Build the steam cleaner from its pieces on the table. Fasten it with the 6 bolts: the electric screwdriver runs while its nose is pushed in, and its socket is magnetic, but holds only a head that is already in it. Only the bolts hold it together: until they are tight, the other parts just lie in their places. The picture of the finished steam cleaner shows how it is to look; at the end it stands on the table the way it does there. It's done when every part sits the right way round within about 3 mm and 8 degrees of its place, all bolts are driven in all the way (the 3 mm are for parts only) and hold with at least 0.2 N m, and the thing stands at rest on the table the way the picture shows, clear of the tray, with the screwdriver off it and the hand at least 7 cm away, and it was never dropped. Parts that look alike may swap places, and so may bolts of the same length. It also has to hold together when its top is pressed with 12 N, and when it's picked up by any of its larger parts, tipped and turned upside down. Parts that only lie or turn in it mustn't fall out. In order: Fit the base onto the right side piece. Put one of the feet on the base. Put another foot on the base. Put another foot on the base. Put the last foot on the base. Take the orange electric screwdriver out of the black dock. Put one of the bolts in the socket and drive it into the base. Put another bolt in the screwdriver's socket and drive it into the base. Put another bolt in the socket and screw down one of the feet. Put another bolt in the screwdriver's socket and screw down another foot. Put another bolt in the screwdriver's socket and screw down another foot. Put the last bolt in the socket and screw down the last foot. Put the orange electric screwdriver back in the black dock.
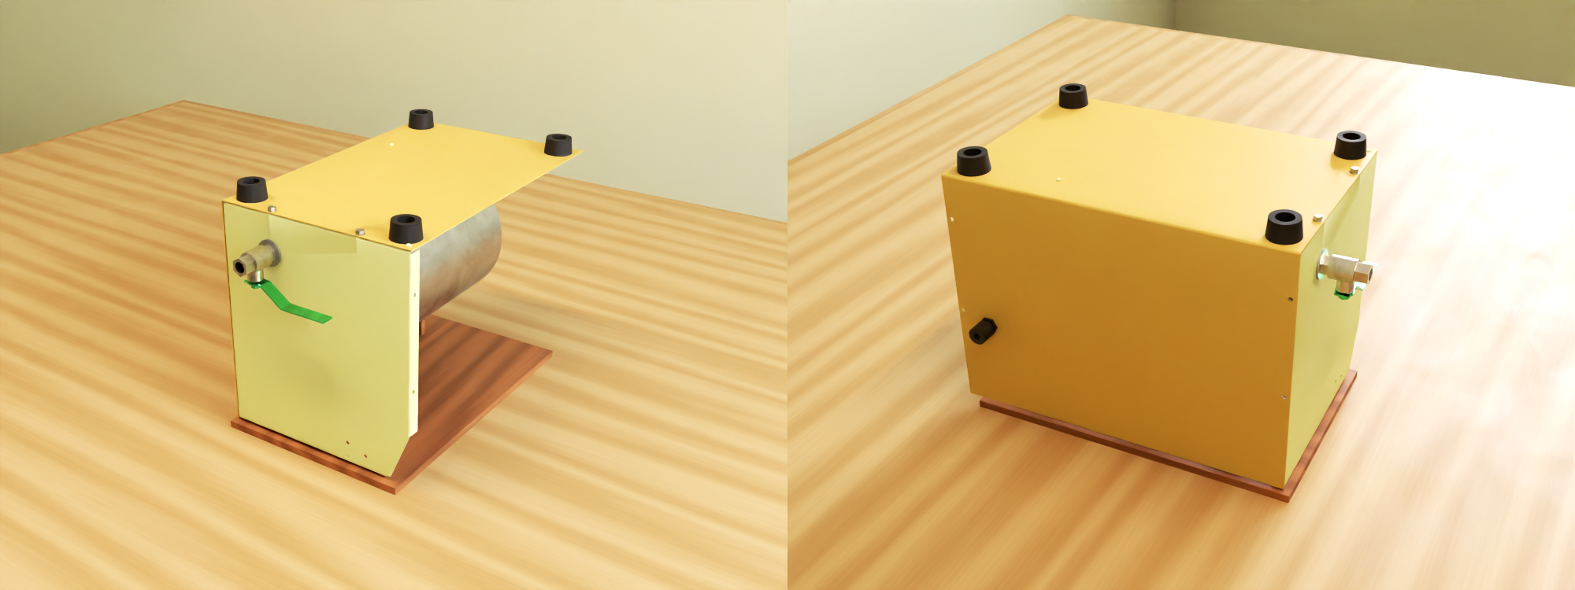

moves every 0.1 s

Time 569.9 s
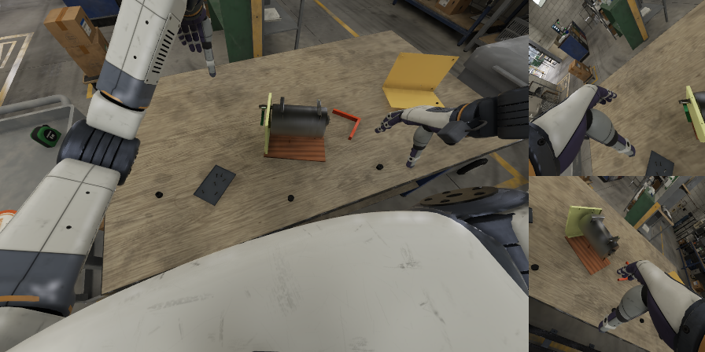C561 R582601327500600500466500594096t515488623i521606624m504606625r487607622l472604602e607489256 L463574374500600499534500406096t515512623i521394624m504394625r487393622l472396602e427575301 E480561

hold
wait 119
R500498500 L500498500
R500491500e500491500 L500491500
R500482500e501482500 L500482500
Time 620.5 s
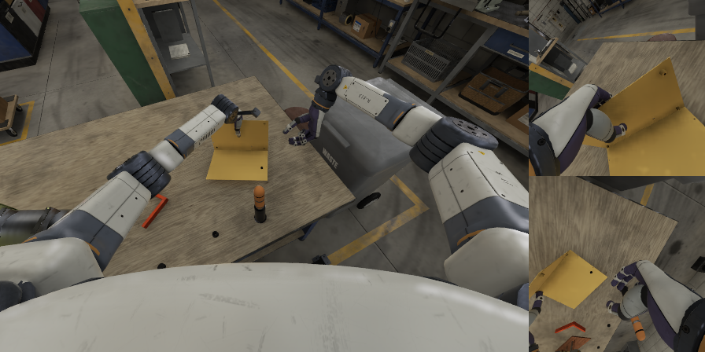C558 R522630373414548482551584483030t515524624i524569625m506569625r490540566l479539560e591577314 L471656405500600498498498400021t515472624i521436625m504436625r488435622l472434609e428599310 E500558

Lt500496500i500505500m500505500r500505500l500505500
Lt500496500i500505500m500505500r500505500l500505500
Lt500496500i500505500m500505500r500505500l500505500
Lt500495500i500505500m500505500r500505500l500505500
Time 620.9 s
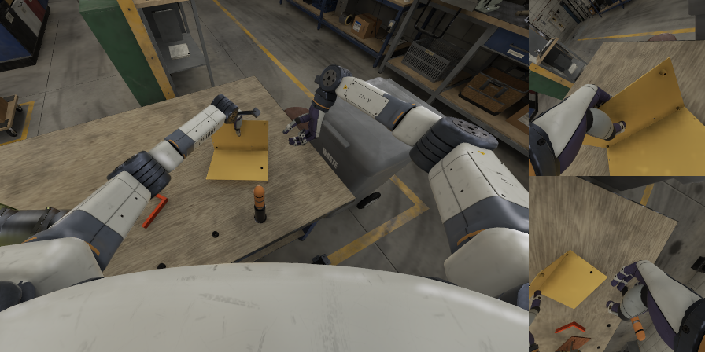C558 R522630373414548482551584483030t515524624i524569625m506569625r490540566l479539560e591577314 L471656405500600498498498400010t515467624i521442626m504442625r488442622l472441609e428599310 E500558

Lt500495500i500505500m500505500r500505500l500505500
Lt500495500i500506500m500505500r500505500l500505500
Lt500495500i500505500m500505500r500505500l500504500
Lt500495500i500503500m500501500l500501500
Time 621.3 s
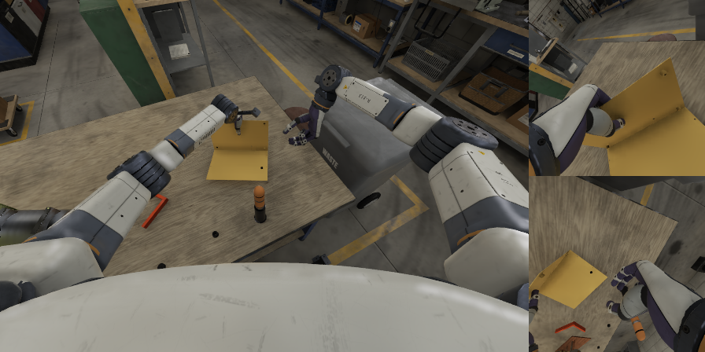C558 R522630373414548482551584483030t515524624i524569625m506569625r490540566l479539560e591577314 L471656405500600498498498400000t515462625i521448626m504448626r488447622l472446609e428599310 E500558

Lt500495500i500501499
Lt501490496i499508497m500504498r500502499l501501500
Lt503476489i498516493m501509496r501505498l501502499
Lt505464479i498523489m501513494r501507497l501503499
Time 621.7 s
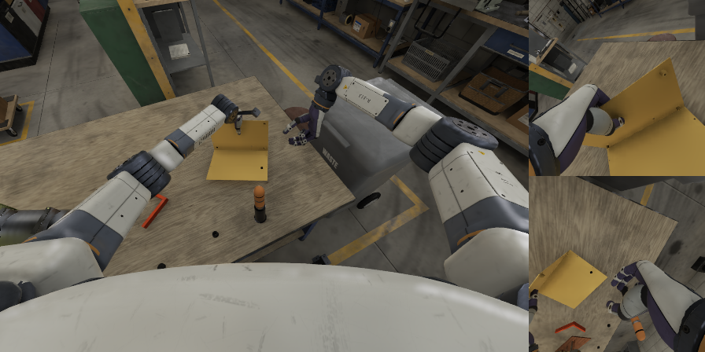C558 R522630373414548482551584483030t515524624i524569625m506569625r490540566l479539560e591577314 L471656405500600498498498400000t515459624i517449625m505449625r488448622l472447609e428599310 E500558

Lt505463477i500523488
Lt506463478m500511494
Lt505463478
Ll500502500
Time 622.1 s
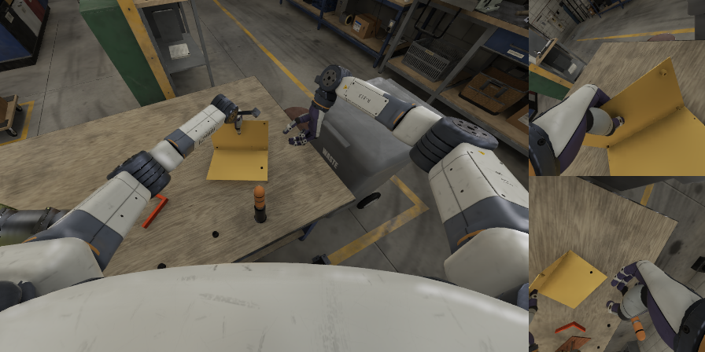C558 R522630373414548482551584483030t515524624i524569625m506569625r490540566l479539560e591577314 L471656405500600498497498400000t516459624i520450625m503449625r487449622l472447609e428599310 E500558

Lr501506497
hold
Ll500503499
Li498522489
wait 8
Ll500503499
Lt504463478
hold
hold
hold
hold
Lm502511493
hold
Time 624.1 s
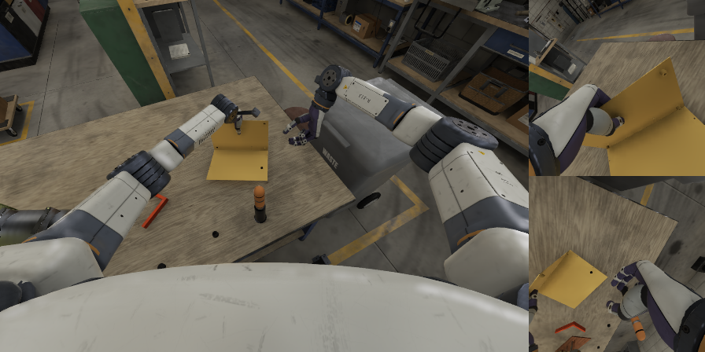C558 R522630373414548482551584483030t515524624i524569625m506569625r490540566l479539560e591577314 L471656405500600498497498400000t515459624i521450625m503449625r487449622l471448609e428599310 E500558

hold
Lm504511494
hold
hold
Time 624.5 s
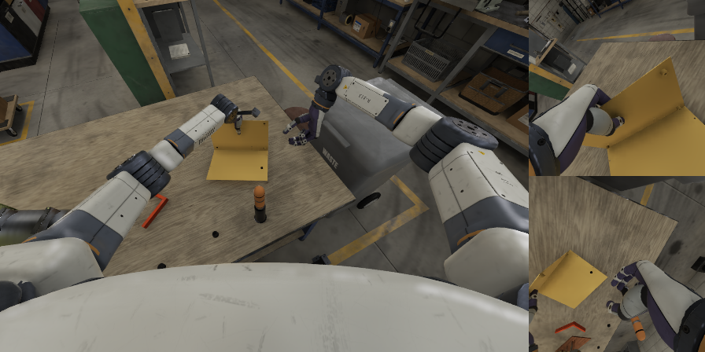C558 R522630373414548482551584483030t515524624i524569625m506569625r490540566l479539560e591577314 L471656405500600498497498400000t516459624i521450625m509450625r487449621l472448609e428599310 E500558

Lm496509495l500503499
hold
Lm497510495l501503499
Lm500511494
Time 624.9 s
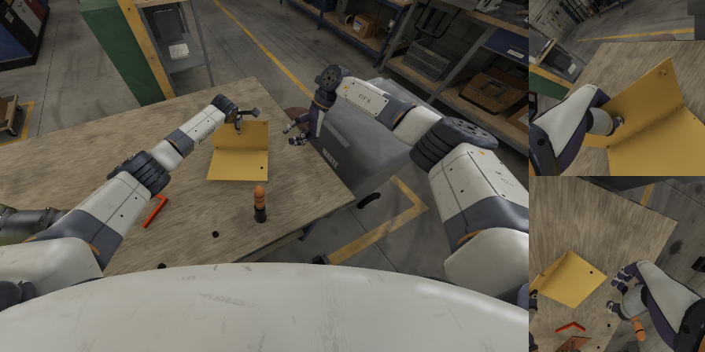C558 R522630373414548482551584483030t515524624i524569625m506569625r490540566l479539560e591577314 L471656405500600498497498400000t515459624i521450625m503449625r487449622l472448609e428599310 E500558

hold
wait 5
Lm503511493
Lm503512493
hold
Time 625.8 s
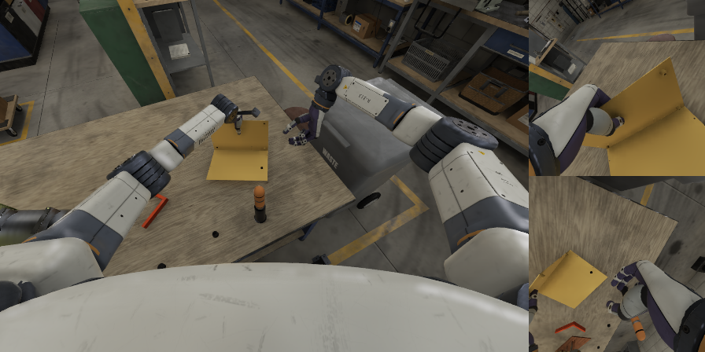C558 R522630373414548482551584483030t515524624i524569625m506569625r490540566l479539560e591577314 L471656405500600498497498400000t515459624i521450625m503449625r487449621l472448609e428599310 E500558

Lm502511494
Lm496508496
hold
Lm500510494
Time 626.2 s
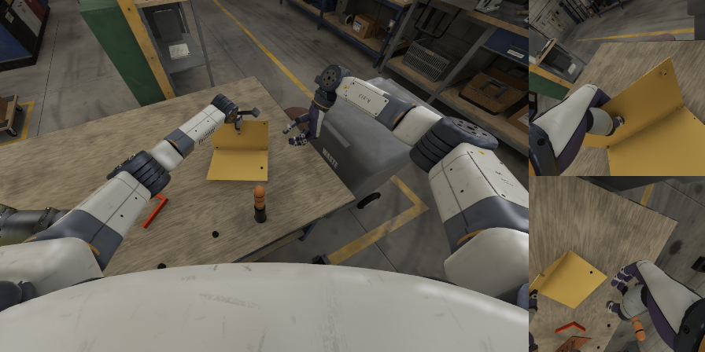C558 R522630373414548482551584483030t515524624i524569625m506569625r490540566l479539560e591577314 L471656405500600498497498400000t515459624i521450625m503449625r487449621l472448609e428599310 E500558

Lt504463479m502511494l501504499
L500500499501499500500
L500497496503499500500m500510495
L501495492506499500500m497509495e484505492
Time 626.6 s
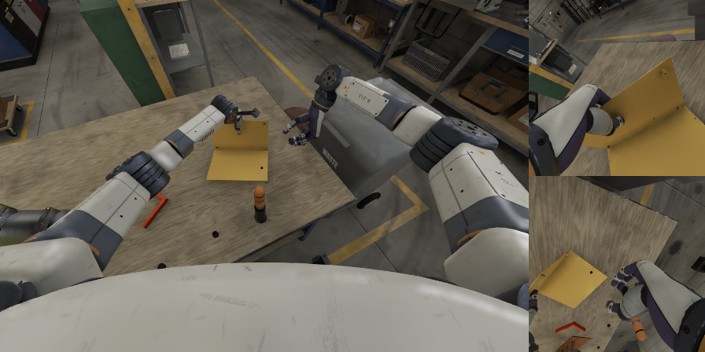C558 R522631373414548482551584483030t515524624i524569625m506569625r490540566l479539560e591577314 L471656404500600499497499400000t516459624i522450625m508449625r487449621l472448610e427599309 E500558

L501491486509499500500l501504498
L501488482512499499500m499510495l502505498
L500486480514499499500m501510494
L500484480515499499500
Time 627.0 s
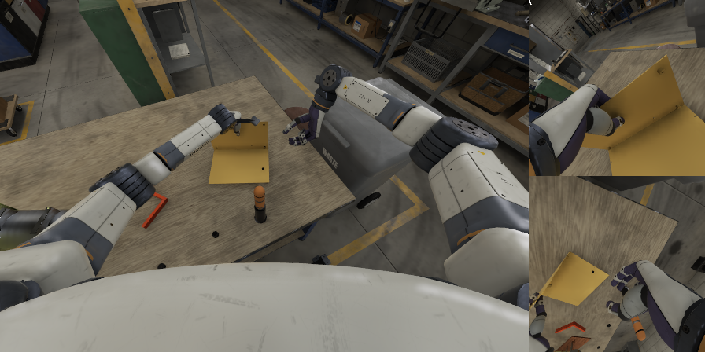C558 R522631373414548482551584483030t515524624i524569625m506569625r490540566l479539560e591577314 L471652399501599514498514401000t516459624i522450626m505449625r487449621l472449609e417604303 E500558

R501500499 L500483480515500500500i497523488
L500484480515500500500l502503499
L500485481515499500500t504463478m500509495
L499486482514499500500
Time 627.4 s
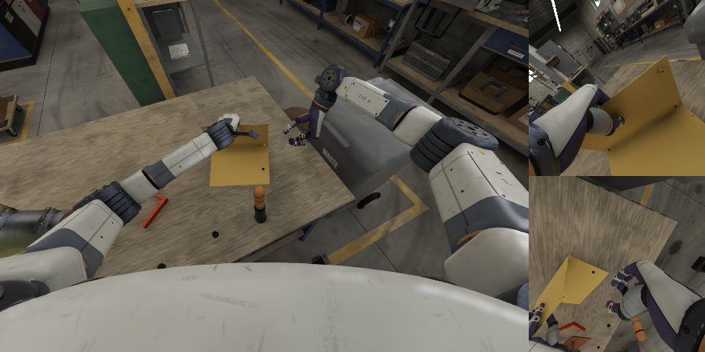C558 R522631373414548482551584483030t515524624i524569625m506569625r490540566l479539560e591577313 L471646391501594534498534406000t516459624i521450626m505450625r488450621l472450609e409609294 E500558

L497485482514499500500
L495484481514499499500m499509495e485509479
L493483480515499499500r501503499
L491482480515499500500
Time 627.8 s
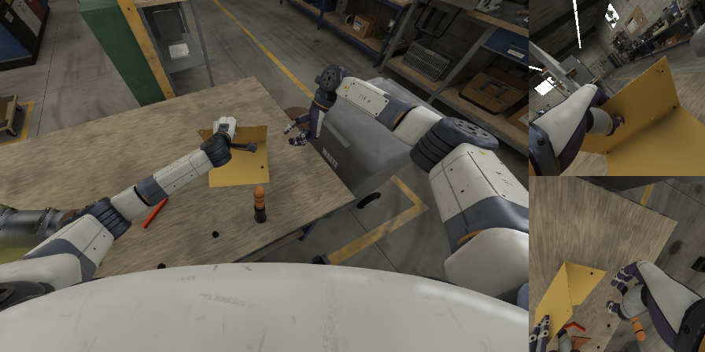C558 R522631373414548482551584483030t515524624i524569625m506569625r490540566l479539560e591577313 L469640385501586552499552414000t516459624i521449626m505450625r488451621l473451609e403613285 E500558

L490481481514499500500
L489480482514499500500l500501500
L489481483514499500500
L489482482515499500500e488503479
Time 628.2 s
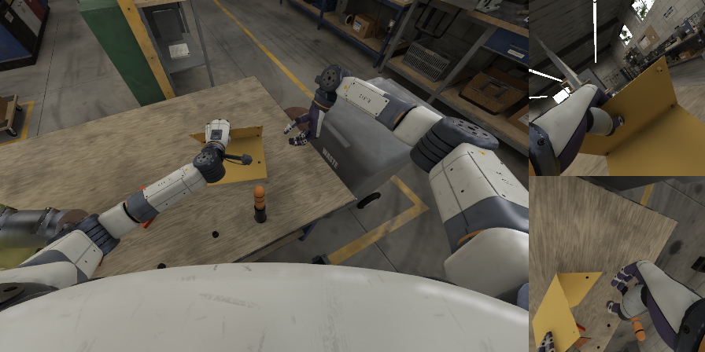C558 R522630373414548482551584483030t515524624i524569625m506569625r490540566l479539560e591577313 L465633378500574567499567426000t516459624i521449626m505450625r488452621l473452609e398616276 E500558

L489484483515498500500
L487486486515498500500
L486490490514498500500l501501499
L485493492514498501500
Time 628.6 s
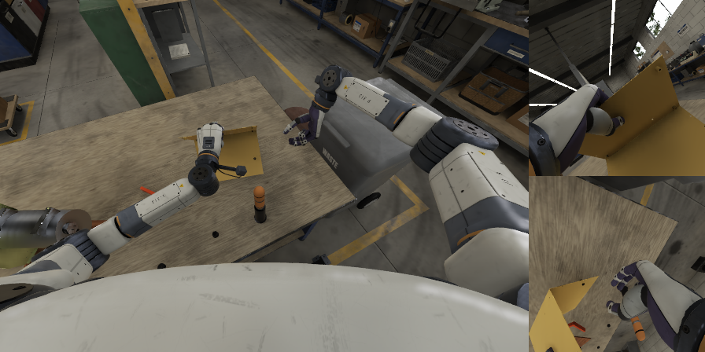C558 R522631373414548482551584483030t515524624i524569625m506569625r490540566l479539560e591577313 L460627373498560580501580440000t516459624i521449626m505450625r488452621l473452609e395617268 E500558

L485496494514498501500m500508496r500501499
L484497495514498500500
L485497496514498500500
L486497496513498501500t503463479r500501500l501501500e497499495
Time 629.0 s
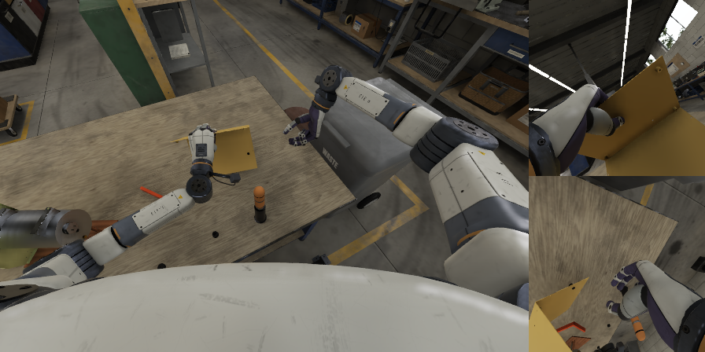C558 R522631373414548482551584483030t515524624i524569625m506569625r490540566l479539560e591577313 L454626372496544590502590456000t516459624i521449626m504451625r488451620l473452608e393618263 E500558

L488498497511498501500
L489497497510498500500
L491498498509499500500l502502499
L492497498508499500500
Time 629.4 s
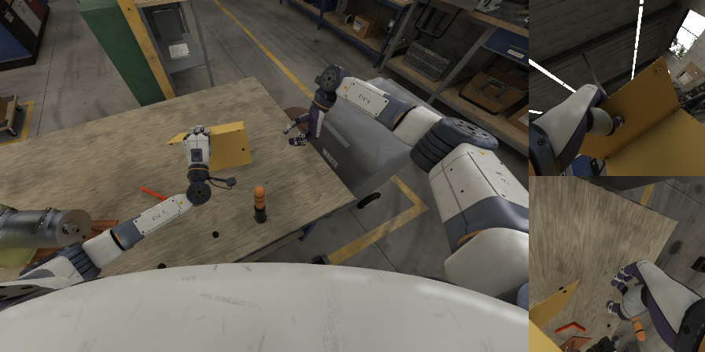C558 R522631373414548482551584483030t515524624i524569625m506569625r490540566l479539560e591577313 L449625371493531595502595469000t516459624i521449626m504451625r488451621l474452609e393618262 E500558

L493498498506499500500
L495498498505499500500
L498499499504500500500
L500498499m501507496l501501499
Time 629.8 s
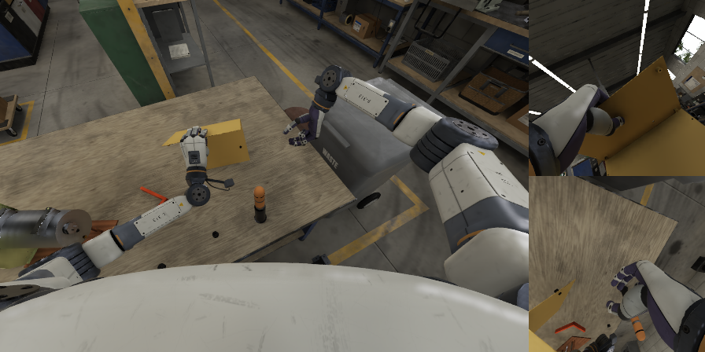C558 R522631373414548482551584483030t515524624i524569625m506569625r490540566l479539560e591577313 L447625371493525596502597475000t516459624i521449626m504451625r488451621l474452609e393618262 E500558

hold
hold
hold
hold
